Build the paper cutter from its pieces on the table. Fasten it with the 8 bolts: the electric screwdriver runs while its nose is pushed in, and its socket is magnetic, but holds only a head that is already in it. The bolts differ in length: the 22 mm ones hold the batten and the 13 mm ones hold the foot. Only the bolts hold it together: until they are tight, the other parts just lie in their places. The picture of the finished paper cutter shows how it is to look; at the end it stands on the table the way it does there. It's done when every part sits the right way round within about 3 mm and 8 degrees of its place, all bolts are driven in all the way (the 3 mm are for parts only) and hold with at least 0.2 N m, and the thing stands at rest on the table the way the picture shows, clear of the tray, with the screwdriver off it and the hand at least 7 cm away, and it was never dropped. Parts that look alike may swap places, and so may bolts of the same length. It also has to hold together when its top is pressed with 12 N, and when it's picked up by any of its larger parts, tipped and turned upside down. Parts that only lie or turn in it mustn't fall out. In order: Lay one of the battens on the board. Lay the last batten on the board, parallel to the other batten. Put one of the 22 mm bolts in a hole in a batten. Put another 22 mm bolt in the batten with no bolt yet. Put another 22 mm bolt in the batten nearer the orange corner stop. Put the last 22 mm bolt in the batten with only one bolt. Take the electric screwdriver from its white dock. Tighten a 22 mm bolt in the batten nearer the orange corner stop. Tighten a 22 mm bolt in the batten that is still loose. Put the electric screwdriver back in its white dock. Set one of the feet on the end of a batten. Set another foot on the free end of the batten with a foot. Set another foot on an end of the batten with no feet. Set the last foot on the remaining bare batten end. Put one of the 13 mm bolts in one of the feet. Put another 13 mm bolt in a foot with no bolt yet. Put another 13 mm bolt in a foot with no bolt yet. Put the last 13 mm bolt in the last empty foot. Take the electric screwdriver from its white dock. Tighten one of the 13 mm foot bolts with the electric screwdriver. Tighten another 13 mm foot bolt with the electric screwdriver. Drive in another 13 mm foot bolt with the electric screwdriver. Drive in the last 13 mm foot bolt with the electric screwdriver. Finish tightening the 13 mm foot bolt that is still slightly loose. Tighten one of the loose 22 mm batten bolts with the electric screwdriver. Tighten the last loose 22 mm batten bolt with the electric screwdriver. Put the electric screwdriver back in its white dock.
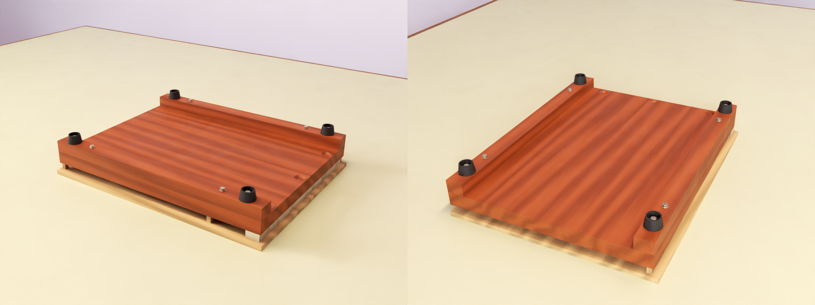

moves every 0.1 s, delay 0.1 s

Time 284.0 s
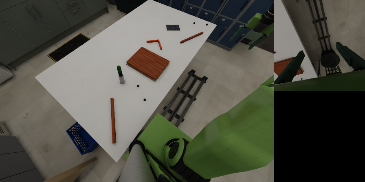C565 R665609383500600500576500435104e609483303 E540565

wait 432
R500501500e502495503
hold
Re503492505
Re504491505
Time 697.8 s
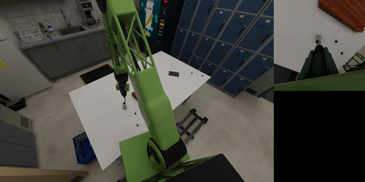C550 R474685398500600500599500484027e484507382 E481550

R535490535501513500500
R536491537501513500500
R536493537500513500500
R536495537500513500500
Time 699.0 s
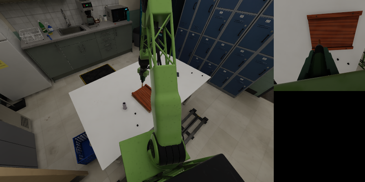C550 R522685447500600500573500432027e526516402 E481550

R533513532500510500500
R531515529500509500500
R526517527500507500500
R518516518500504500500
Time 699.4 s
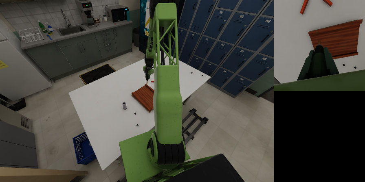C550 R536693460500600499563499422027e536525410 E481550

R512512509501502500500
R506507504
R503503502
hold
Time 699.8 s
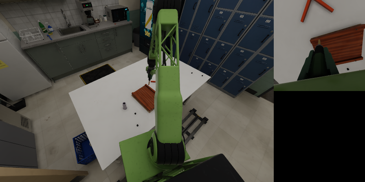C550 R540697463500600500562500421027e539529413 E481550

hold
hold
hold
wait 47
R499501500
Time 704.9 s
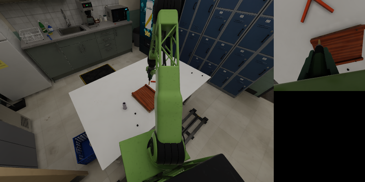C550 R540697463500600500562500421027e539529413 E481550

R498503500
R498505499
R498505498
R498505499
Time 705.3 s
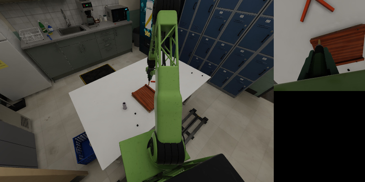C550 R539699462500600500562500421027e538530414 E481550

R499505499
R500504499
hold
R500500500
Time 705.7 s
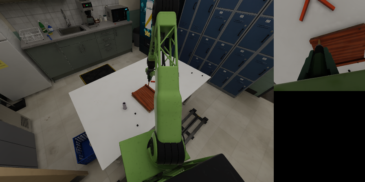C550 R539701462500600500562500421027e538531415 E481550

R500501500
R500501500
hold
hold
hold
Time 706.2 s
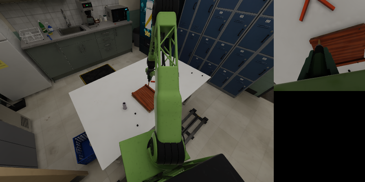C550 R539701462500600500562500421027e538531416 E481550

hold
hold
hold
R500502500
R500503500
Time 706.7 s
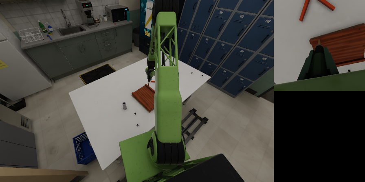C550 R539701462500600500562500421027e538532416 E481550

R500504500
R500505500
R500506500
R499506500
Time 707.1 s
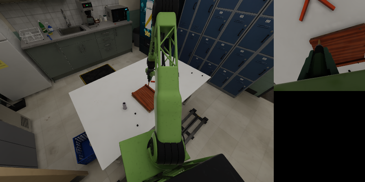C550 R539702462500600500562500421027e538532416 E481550

R499505501
hold
R500504500
hold
